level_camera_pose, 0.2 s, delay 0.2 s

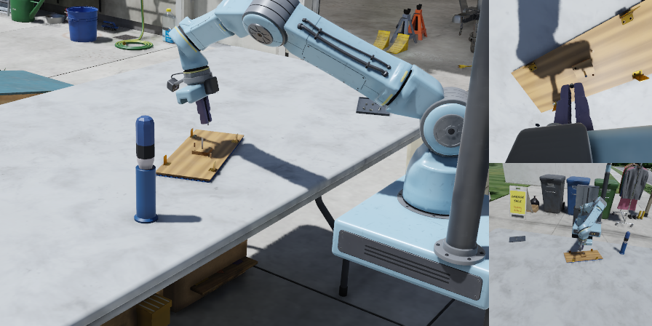R -69 591 1769, 23 97 -11, -46 1 -89, 6. Base. Camera 680, 1 37 93, 100 -4 0
R483648692523597489454501411006 B500500500

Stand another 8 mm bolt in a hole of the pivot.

R475655685528595486458500409000
